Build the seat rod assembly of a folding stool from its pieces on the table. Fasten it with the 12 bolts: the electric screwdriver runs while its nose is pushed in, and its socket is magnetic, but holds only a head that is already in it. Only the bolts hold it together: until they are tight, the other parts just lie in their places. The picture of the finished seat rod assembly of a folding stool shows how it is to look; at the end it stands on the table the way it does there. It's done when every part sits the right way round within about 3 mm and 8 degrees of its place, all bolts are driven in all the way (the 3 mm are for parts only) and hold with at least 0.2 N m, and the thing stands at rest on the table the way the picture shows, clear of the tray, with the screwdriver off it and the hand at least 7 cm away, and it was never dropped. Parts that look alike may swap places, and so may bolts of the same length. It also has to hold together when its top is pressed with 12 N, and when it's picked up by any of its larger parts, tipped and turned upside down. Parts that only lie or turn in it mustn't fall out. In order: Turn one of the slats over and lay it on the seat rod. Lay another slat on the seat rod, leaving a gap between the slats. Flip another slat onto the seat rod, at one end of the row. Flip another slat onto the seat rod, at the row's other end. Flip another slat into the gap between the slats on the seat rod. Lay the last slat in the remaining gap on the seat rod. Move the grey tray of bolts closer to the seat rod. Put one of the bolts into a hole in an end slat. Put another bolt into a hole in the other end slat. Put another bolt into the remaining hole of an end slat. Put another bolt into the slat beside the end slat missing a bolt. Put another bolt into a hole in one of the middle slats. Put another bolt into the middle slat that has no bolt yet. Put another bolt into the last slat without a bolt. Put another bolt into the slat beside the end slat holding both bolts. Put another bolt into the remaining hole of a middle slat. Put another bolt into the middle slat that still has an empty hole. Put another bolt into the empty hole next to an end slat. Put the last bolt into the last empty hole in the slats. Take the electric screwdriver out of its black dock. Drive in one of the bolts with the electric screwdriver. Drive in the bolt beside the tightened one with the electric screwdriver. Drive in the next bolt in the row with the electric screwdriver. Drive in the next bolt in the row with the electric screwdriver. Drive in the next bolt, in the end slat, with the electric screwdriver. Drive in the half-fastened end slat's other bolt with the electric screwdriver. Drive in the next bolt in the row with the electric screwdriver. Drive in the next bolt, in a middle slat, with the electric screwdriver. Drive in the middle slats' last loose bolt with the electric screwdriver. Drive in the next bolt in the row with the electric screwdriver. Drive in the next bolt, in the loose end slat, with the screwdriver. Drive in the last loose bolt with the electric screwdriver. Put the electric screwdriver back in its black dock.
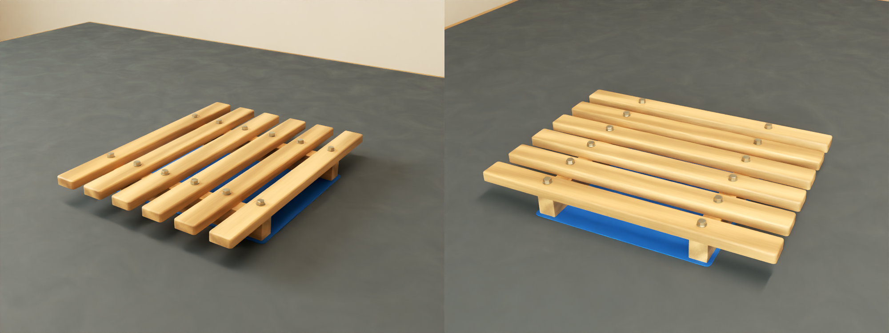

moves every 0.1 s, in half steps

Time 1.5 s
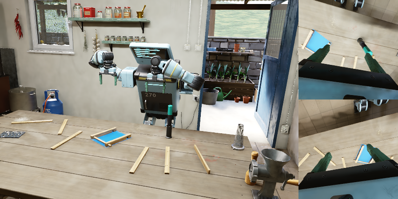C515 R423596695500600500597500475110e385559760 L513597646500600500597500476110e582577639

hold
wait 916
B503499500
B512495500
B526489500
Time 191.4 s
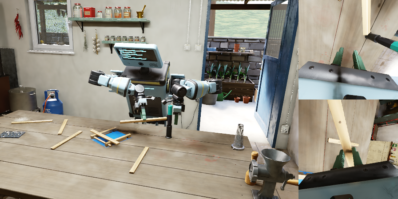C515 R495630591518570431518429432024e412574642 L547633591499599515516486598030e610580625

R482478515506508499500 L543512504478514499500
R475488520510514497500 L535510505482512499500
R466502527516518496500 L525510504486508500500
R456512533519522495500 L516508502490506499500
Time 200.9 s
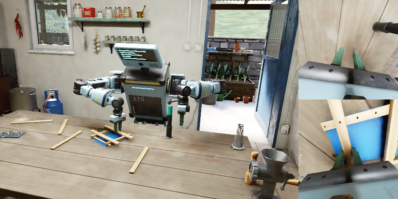C515 R449669633500600500432500427024e379594658 L555635592500600500524500597030e620582633

R500512500
L500500500
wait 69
R500510500
R500506500
R498504500500500500514
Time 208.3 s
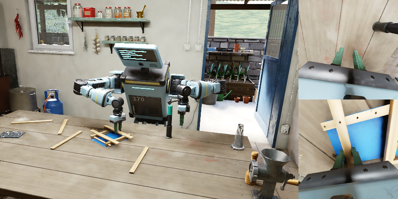C515 R449669632500600500432500427024e379594658 L555635592500600500524500597030e620582633

R498502500500500500505
hold
hold
hold
R502494500
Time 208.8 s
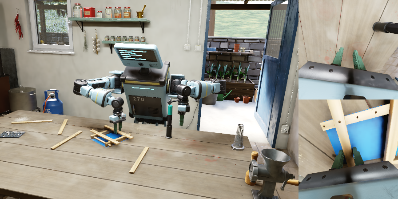C515 R448669633500600500432500427029e379594658 L555635592500600500524500597030e620582633

R502488500
R502478500
R500472498
R500468500
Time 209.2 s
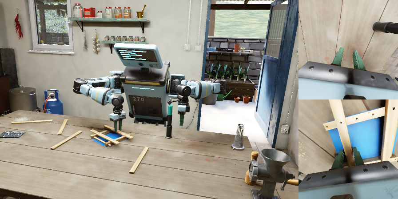C515 R449665632500600500432500427029e379592658 L555635592500600500524500597030e620582633

R500464500500500500515
R500462500
R498464500
R498470500
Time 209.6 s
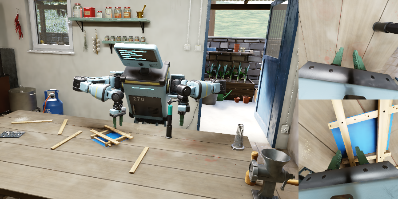C515 R449656632500600499432499427044e378588659 L555635592500600500524500597030e620582633

R500480500
R502490500
hold
R500500500
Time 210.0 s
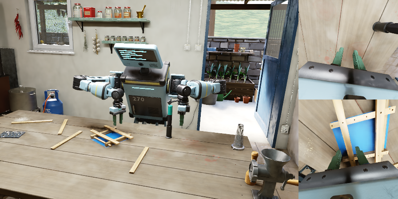C515 R449654632500600500432500427044e378586660 L555635592500600500524500597030e620582633

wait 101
R500496500
R498490500
R498484500
R498478500
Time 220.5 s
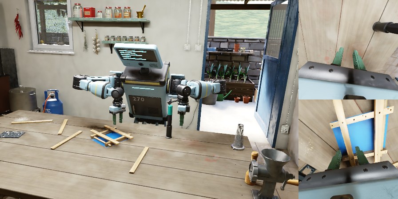C515 R448652632500600500432500427044e378585660 L555635592500600500524500597030e620582633

R493474497500504500500
R487472496500506500500
R474474492500510500500
R462478488502516500500
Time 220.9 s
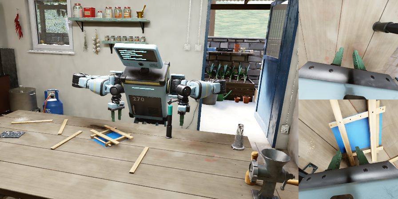C515 R445646631500600500428499430044e375583663 L555635592500600500524500597030e620582633

R445484484502522500500
R430490480500528500500e466494543
R422494477498532500500
R418498478500534502500
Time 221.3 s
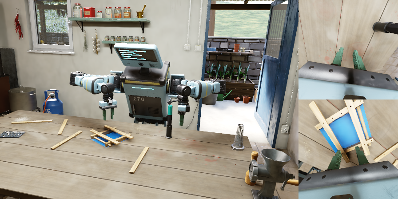C515 R431643627500600500416500446044e368582672 L555635592500600500524500597030e620582633

R414506478500534502500
R414510476500534500500
R414514476500536500500
R413516475498536500500
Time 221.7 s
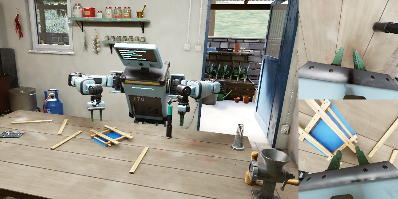C515 R411645622500600500404500471044e362585681 L555635592500600500524500597030e620582633

R411516475498534500500e486506528
R412518477500534502500
R416520476500534502500
R418522476500534500500
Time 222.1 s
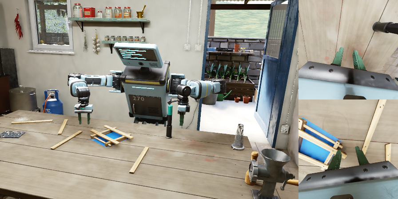C515 R392649617500600500400500498044e360587686 L555635592500600500524500597030e620582633

R418520476498534500500
R418522478498534500500
R428524480500530500500
R443528484500524502500
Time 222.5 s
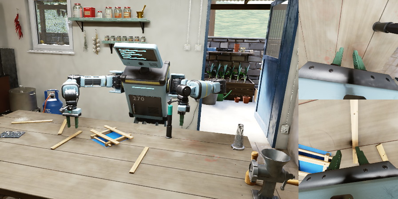C515 R374654612500600500403500523044e359590687 L555635592500600500524500597030e620582633

R458524488498518502500
R471520492498514500500
R483514494500508500500
R493508497
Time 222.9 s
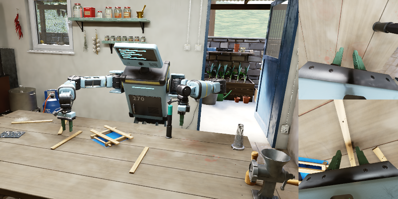C515 R367659610500600500406500533044e359592686 L555635592500600500524500597030e620582633

R498504498
hold
hold
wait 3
R500500500500502500500
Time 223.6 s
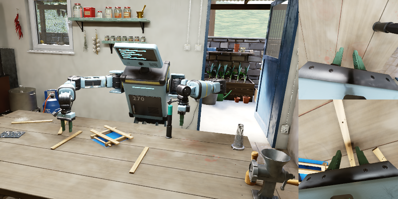C515 R367659610500600500406500533044e360592686 L555635592500600500524500597030e620582633

hold
hold
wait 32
R500502500500500500492
R499506496e501494496
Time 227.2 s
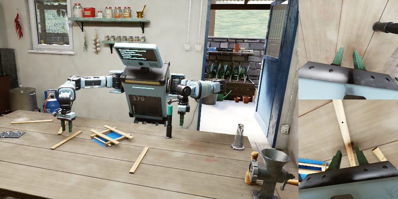C515 R367659610500600500406500534036e360593686 L555635592500600500524500597030e620582633

R497514490
R493520483
R493526477
R492536475
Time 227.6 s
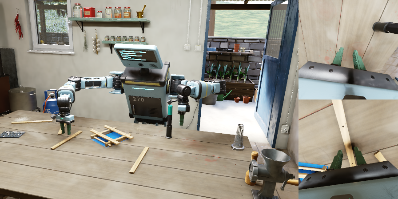C515 R366664607500600500406500534036e361593682 L555635592500600500524500597030e620583633

R492538475
R493536479
R494532485
R495526493
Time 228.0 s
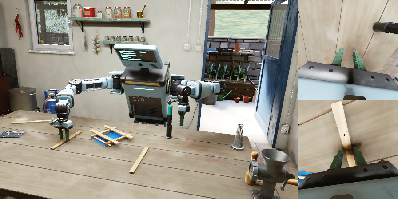C515 R364672602500600500406500534036e364598676 L555635592500600500524500597030e620583633

R497520496
R500514498
R500508500
R500504500
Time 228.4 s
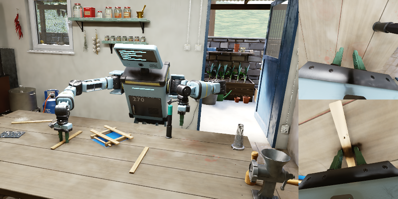C515 R364675602500600500406500534036e365599675 L555635592500600500524500597030e620583633

hold
hold
R500500500500500500464
hold
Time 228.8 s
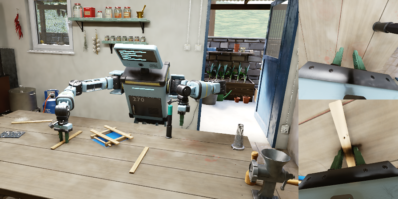C515 R364675602500600500406500534026e365599675 L555635592500600500524500597030e620583633

hold
hold
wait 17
R500498500
R500496500 L500496500
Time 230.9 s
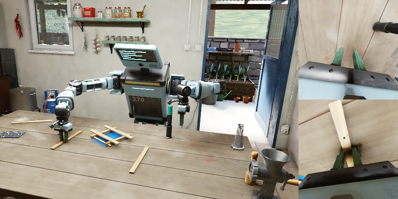C515 R364675602500600500406500534024e365599675 L555635592500600500524500597030e620583633

R498492500 L500492500
R500484500 L500484500
R500476500 L500476500
R502464500 L504468501498504500500
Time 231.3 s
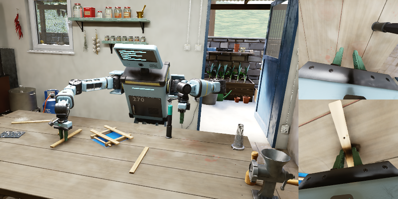C515 R364671602500600500406500534024e364598676 L555631592500600500525500597030e620582633

R502454500 L512462502496506501500
R500446500 L521456507494510499500e515486520
R498444500 L528454514491516497500
R500448500 L539454518488522498500
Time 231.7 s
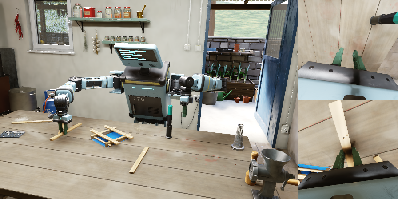C515 R364659601500600500406500534024e364593677 L560621594501600494534505594030e623579638

R502456502 L548458521486526498500
R502462500 L552456521483530496500
R500474500 L556456522483530496500
R500488498 L556458524483530496500
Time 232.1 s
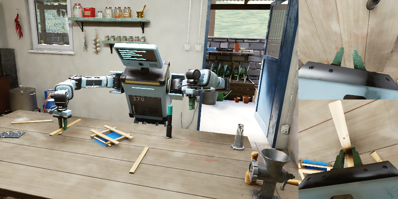C515 R364652601500600500406500534024e363590678 L572611599500598481555516582030e631583649

R500496498 L558460524481532497500
R500500500 L560462523481532497500
L558464526484530498500
L556464526484528498500
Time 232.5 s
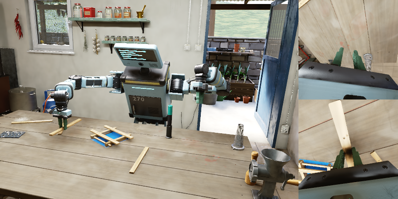C515 R364652601500600500406500534024e364590678 L585603605495595468573526564030e638590663

L556466522485528496500e517526558
L547474517487524496500
L536480513490518498500e508512541
Re496508503 L526486510494512499500
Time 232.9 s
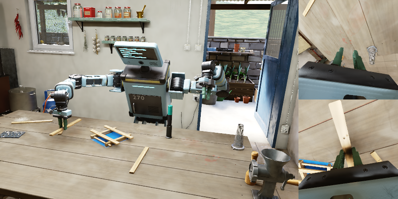C515 R364652601500600500406500534024e364588678 L594597609491591460583529548030e640595674

L517490506496508499500e503504518
Re496506503 L509496503498504498500
Le501494508
Re496508503
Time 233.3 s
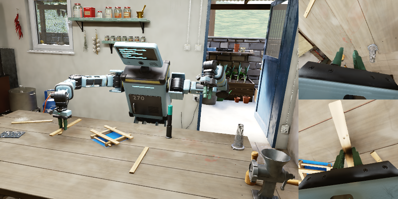C515 R364651601500600500406500534024e364589678 L596596609490591459584530545030e641597675

hold
hold
L500498500
hold
